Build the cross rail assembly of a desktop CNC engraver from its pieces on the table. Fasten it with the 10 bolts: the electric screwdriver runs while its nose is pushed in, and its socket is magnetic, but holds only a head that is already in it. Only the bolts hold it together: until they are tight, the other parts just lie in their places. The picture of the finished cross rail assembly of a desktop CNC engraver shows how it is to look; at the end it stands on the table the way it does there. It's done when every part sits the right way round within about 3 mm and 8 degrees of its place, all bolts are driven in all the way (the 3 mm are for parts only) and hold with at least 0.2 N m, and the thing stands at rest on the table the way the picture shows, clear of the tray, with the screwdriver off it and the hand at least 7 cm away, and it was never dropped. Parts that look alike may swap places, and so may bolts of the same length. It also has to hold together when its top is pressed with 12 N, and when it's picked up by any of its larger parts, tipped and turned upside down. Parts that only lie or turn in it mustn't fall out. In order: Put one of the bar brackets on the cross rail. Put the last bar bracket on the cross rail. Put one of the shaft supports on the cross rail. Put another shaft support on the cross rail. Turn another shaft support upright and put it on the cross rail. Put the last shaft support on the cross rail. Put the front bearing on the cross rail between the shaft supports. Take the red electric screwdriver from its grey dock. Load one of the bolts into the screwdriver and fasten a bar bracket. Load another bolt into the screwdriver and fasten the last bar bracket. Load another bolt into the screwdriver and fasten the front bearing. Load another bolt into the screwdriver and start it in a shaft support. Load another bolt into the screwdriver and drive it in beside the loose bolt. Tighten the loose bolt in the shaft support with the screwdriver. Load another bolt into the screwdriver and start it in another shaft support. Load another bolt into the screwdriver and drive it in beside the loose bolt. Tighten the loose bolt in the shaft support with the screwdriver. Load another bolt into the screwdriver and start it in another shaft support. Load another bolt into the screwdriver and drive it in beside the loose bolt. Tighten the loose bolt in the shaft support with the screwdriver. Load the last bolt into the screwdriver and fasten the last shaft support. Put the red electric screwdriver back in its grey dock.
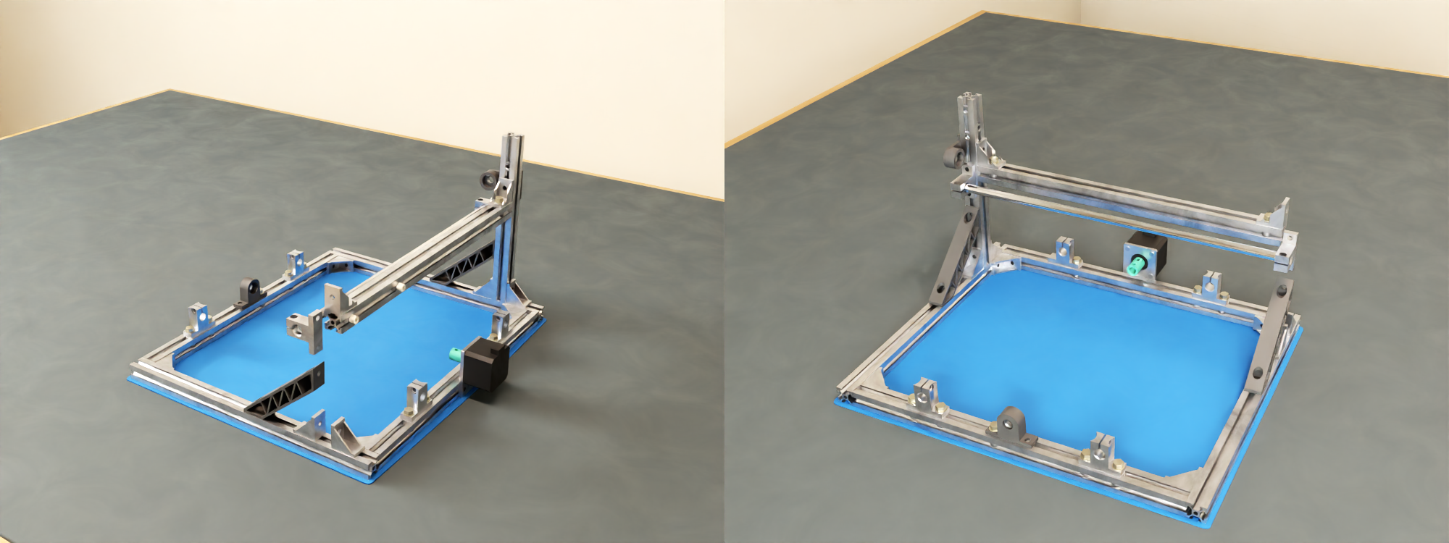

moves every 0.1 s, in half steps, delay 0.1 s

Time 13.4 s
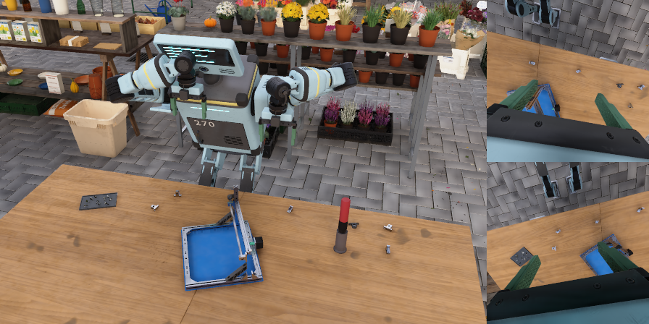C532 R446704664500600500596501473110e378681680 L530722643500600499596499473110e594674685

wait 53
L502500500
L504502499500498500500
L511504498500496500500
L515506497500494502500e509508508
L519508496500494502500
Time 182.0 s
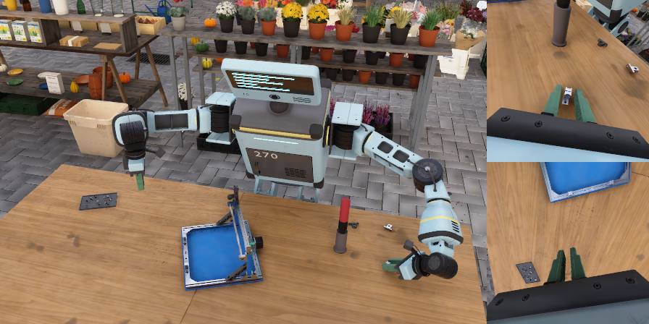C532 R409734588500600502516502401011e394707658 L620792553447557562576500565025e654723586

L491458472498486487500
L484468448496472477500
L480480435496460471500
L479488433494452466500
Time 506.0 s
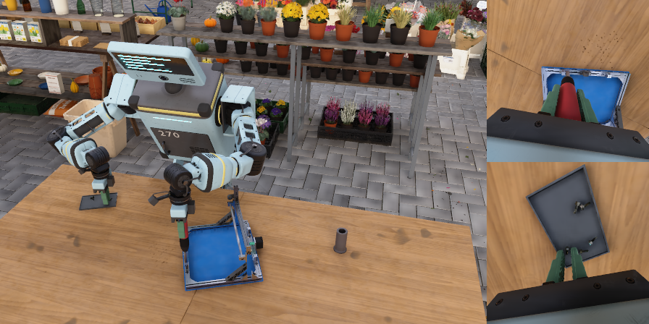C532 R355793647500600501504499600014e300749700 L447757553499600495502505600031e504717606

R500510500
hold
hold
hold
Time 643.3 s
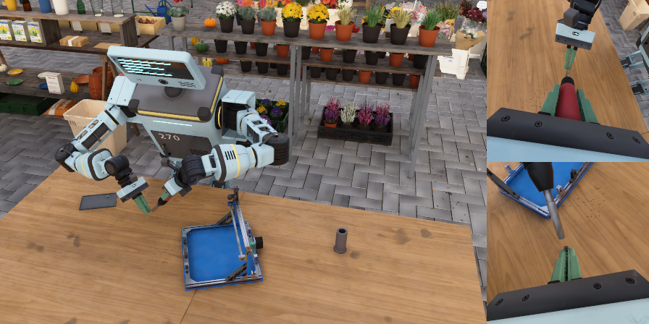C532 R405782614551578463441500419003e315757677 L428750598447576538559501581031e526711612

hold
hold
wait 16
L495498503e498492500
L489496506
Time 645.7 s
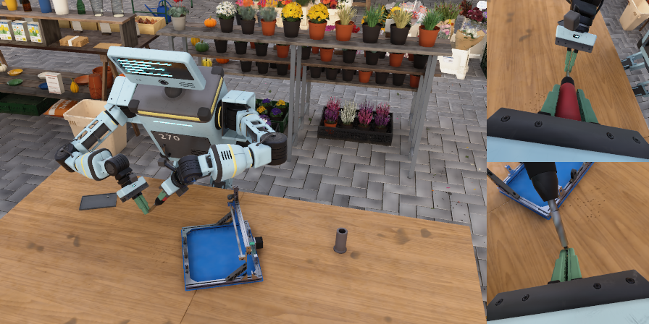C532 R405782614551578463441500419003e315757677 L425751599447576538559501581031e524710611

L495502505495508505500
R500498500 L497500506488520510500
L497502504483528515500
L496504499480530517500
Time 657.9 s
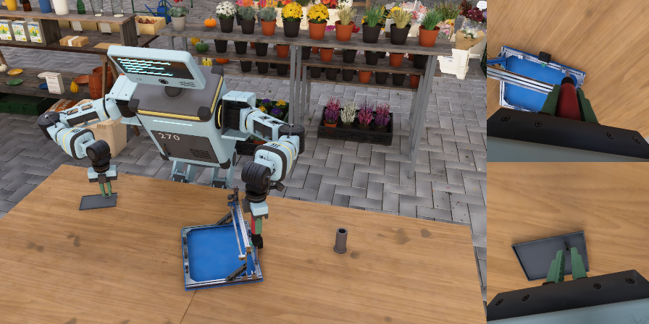C532 R353791658500600502598500518014e292732704 L508752553501600504524504403031e540706620

hold
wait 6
L500496500
L500494500
hold
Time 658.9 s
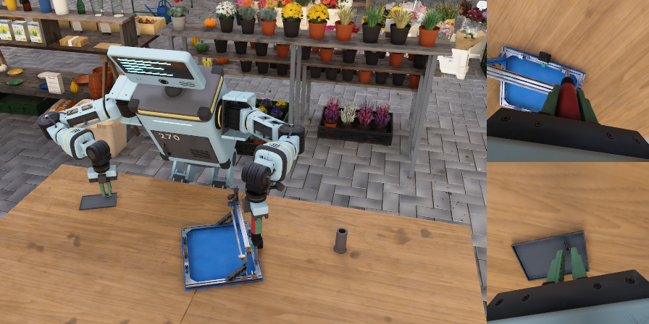C532 R353791657500600502598500518014e292732704 L508752553501600504524504403031e540706620

L500498502
hold
L502502500
L500506500
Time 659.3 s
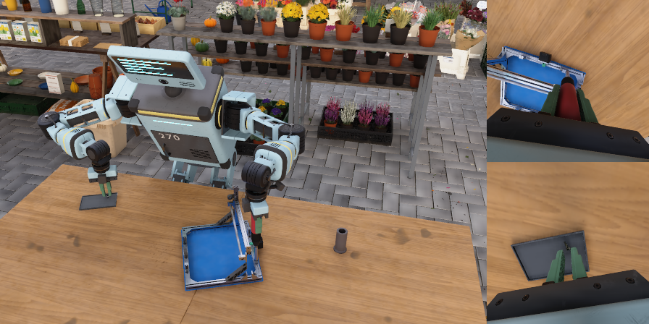C532 R353791658500600502598500518014e292732704 L508752553501600504524504403031e541706620

L500510500
L500510500
L500510498
L500510500498500500500
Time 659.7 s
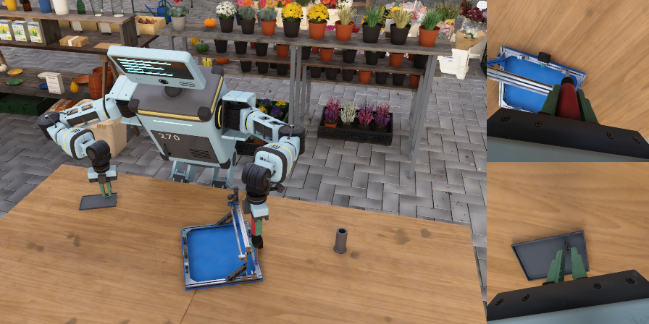C532 R353791658500600502598500518014e292732704 L508754553501600504524504403031e541707620

L500498500
L500496500500500500500
hold
L500498500
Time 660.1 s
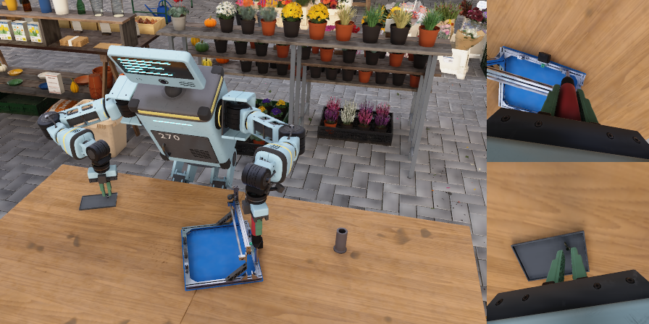C532 R353791657500600502598500518014e292732704 L508754553501600504524504403031e541707620

hold
hold
hold
hold
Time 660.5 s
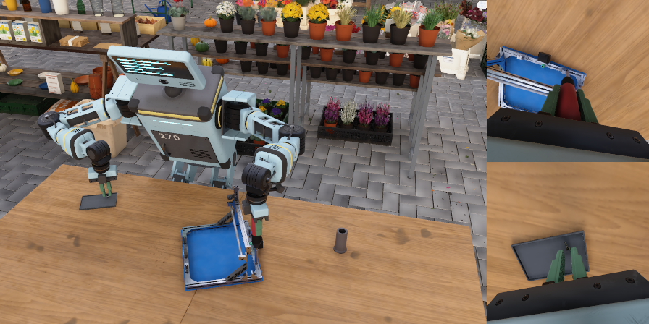C532 R353791658500600502598500518014e292732704 L508754553501600504524504403031e541707620

hold
L500498500498500500500
L498500502
L498500500
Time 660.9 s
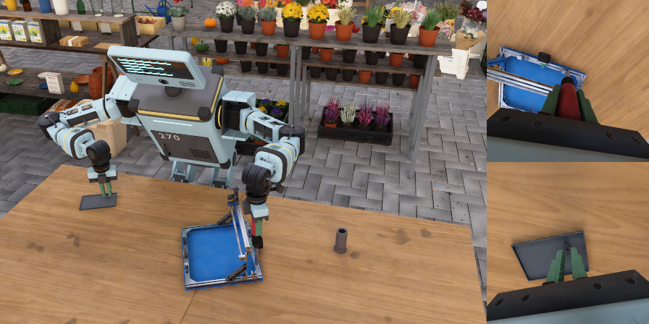C532 R353791658500600502598500518014e292732704 L508754553501600504524504403031e541707620

L498502498
L499502496
L501502494
L505502497
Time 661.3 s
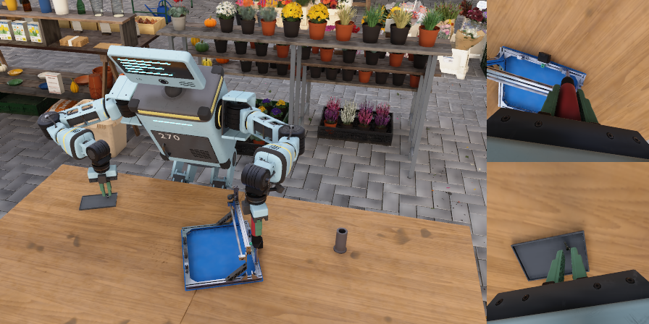C532 R353791658500600502598500518014e292732704 L508754553501600505524504403031e540707620

L506500501
L504500503
L499500504
hold
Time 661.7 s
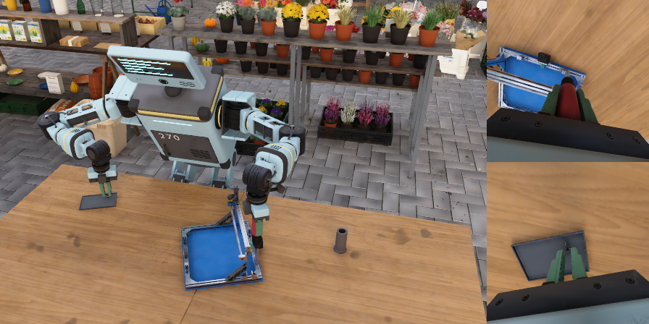C532 R353791658500600502598500518014e292732704 L509754554501600504524503403031e541707621

L496500499
hold
L498500498
L500500498
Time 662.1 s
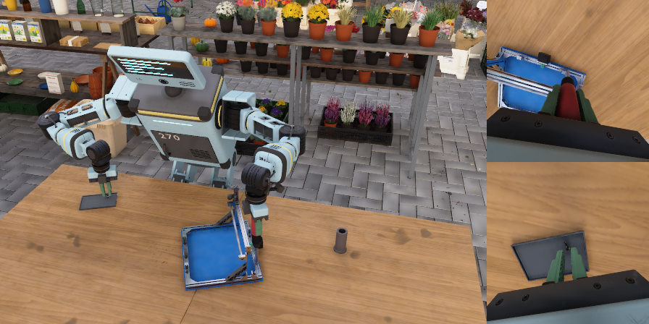C532 R353791658500600502598500518014e292732704 L508754553502600504524503403031e541707620

hold
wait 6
L500502498
L500506498
L500510500
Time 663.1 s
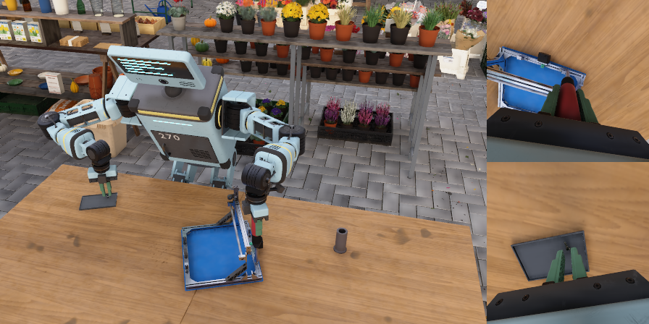C532 R353791658500600502598500518014e292732704 L509754553501600504524504403031e541707620

L500514500
L500514500
L502514498
hold
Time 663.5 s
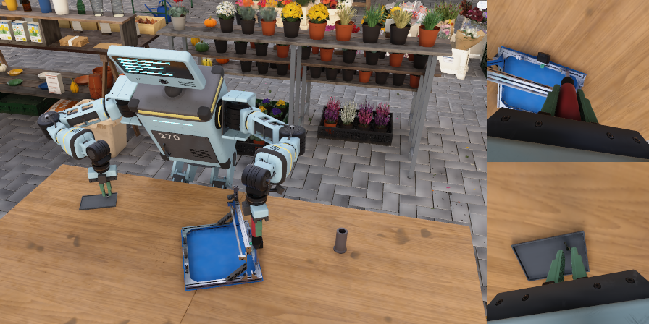C532 R353791658500600502598500518014e292732704 L508755553501600504524503403031e541708620

L502514498
hold
L500516498
hold
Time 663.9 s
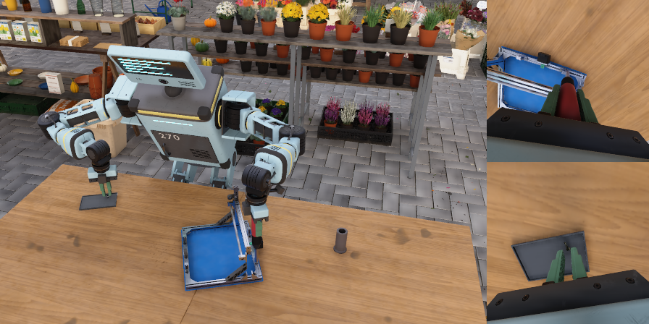C532 R353791658500600502598500518014e292732704 L508755554501600504524503403031e541708620

hold
hold
hold
hold
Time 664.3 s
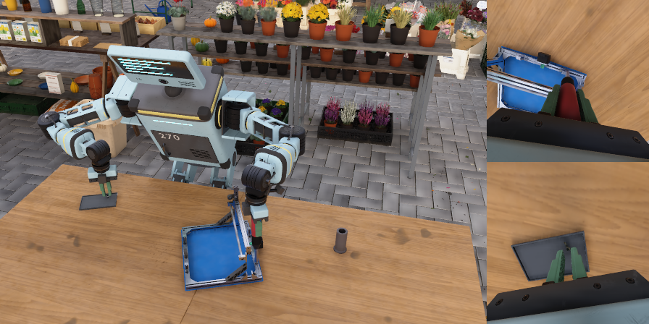C532 R353791658500600502598500518014e292732704 L508756554501600504524503403031e541708620

hold
hold
hold
hold
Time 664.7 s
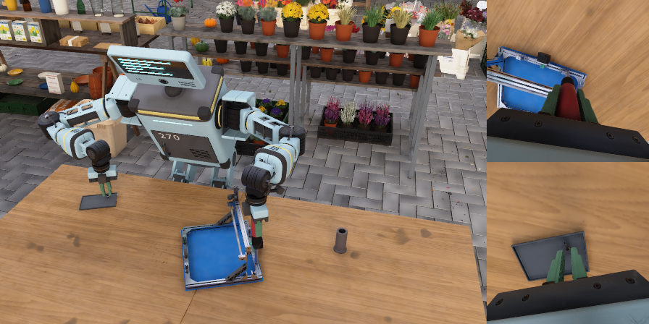C532 R353791658500600502598500518014e292732704 L508756554501600504524504403031e541708620

hold
L503512496
hold
hold
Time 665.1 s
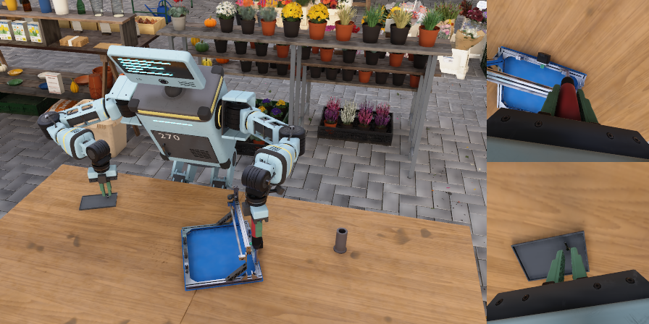C532 R353791658500600502598500518014e292732704 L509756553501600504524504403031e541708620

hold
hold
hold
hold
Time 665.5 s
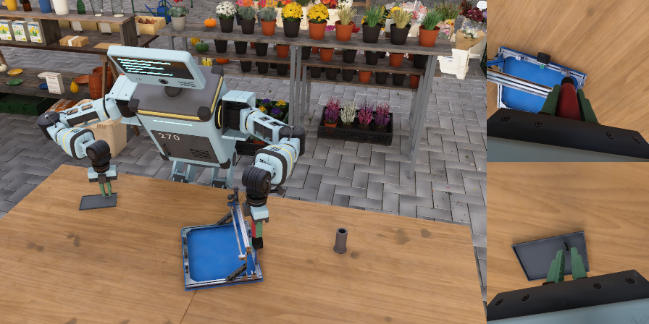C532 R353791658500600502598500518014e292732704 L509756553501600504524504403031e541708620

hold
hold
hold
hold
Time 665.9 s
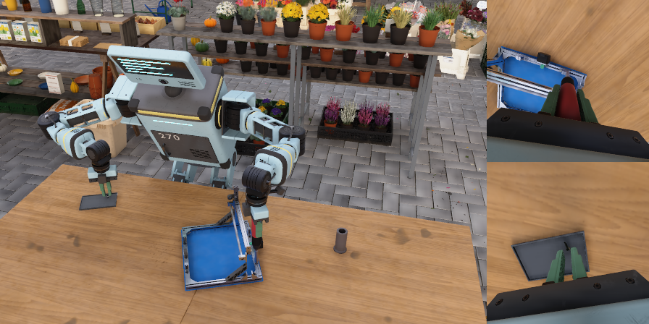C532 R353791658500600502598500518014e292732704 L509756553501600504524504403031e541708620

hold
hold
hold
hold
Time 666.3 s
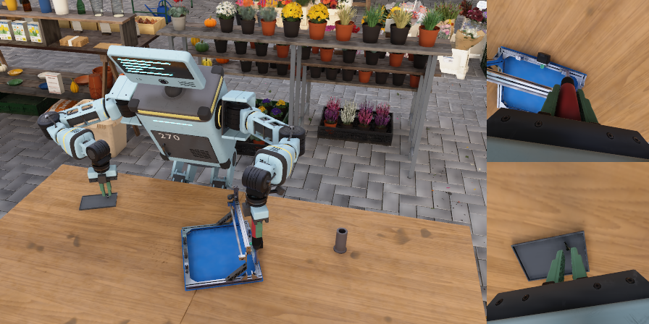C532 R353791658500600502598500518014e292732704 L509756553501600504524504403031e541708620

hold
hold
hold
hold
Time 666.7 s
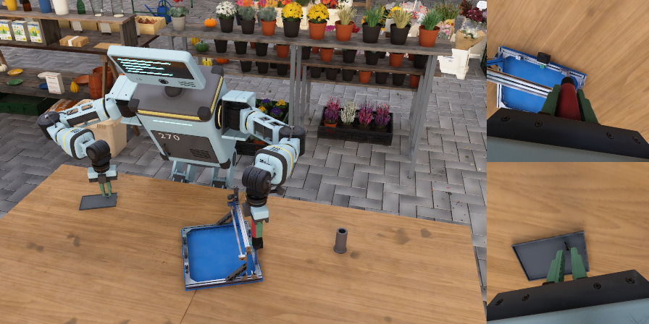C532 R353791658500600502598500518014e292732704 L509756553501600504524504403031e541708620

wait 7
L500504498
L501486496
L499470496
L499462496
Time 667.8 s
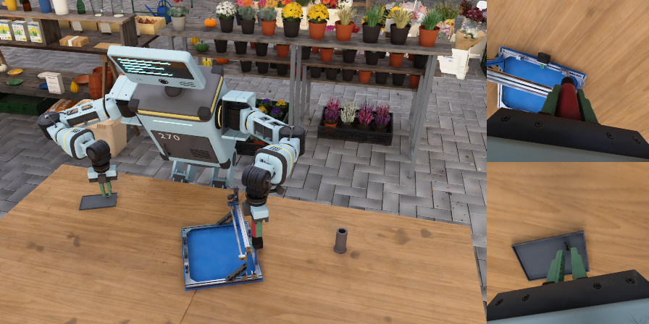C532 R353791658500600502598500518014e292732704 L509755553501600505524504403031e541707620

L499462504496500499500
L495474524494500499500
L494486542490500498500
L493496547488500498500
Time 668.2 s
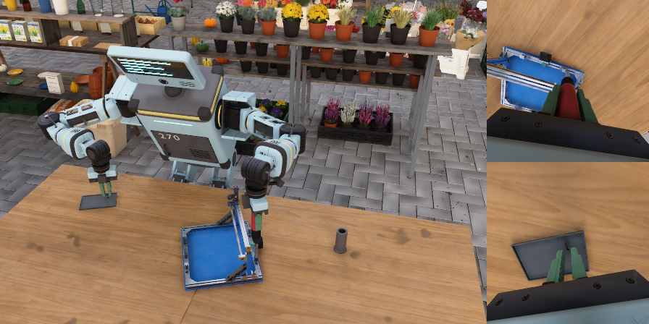C532 R353791657500600502598500518014e292732704 L508749556502600500524500403031e545706624

L494502542490500498500
L495504524
L498506508
hold
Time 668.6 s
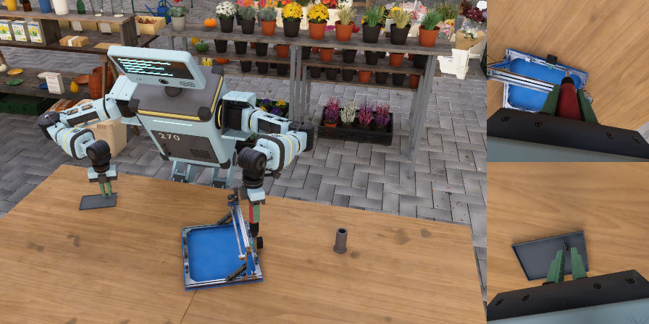C532 R353791658500600502598500518014e292732704 L507749563503600494524494403031e550707628

hold
hold
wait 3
L500500502
L500504502
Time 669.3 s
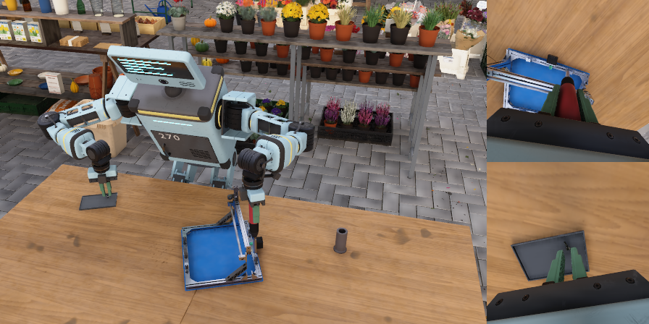C532 R353791658500600502598500518014e292732704 L507750563503600495524494403031e550707628

L500508500
L500508498
L500508498e500496500
L500508500
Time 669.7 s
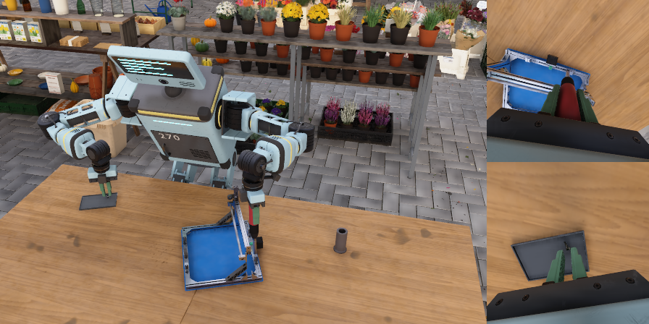C532 R353791658500600502598500518014e292732704 L507752563503600495524494403031e550708628

L500498500
hold
hold
hold
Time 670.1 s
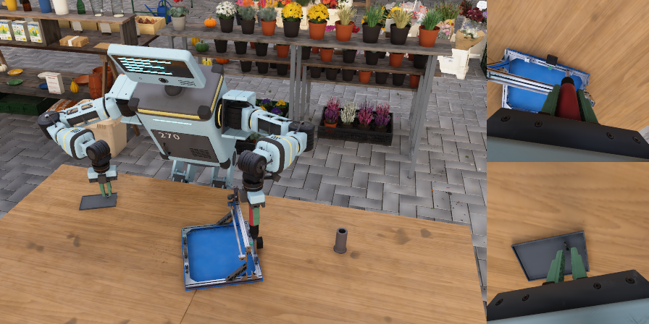C532 R353791657500600502598500518014e292732704 L507752563503600495524494403031e550707628

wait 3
L500500500
L500504502
L500508502
L500498500
